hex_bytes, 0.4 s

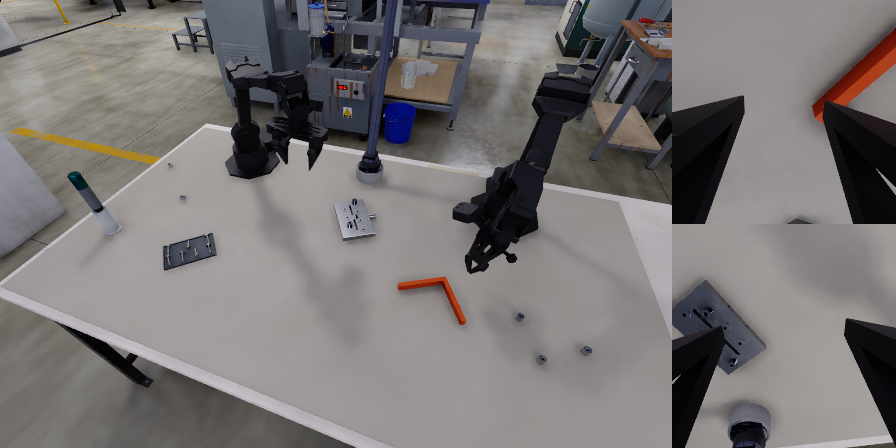R -108 480 708, -4 100 1, -92 -4 39, 66. L 336 654 501, -14 99 10, -72 -3 -69, 43. Camera 738, -1 71 71, 100 2 0

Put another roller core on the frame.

800800800800800800000C5E8227D880D94066D584
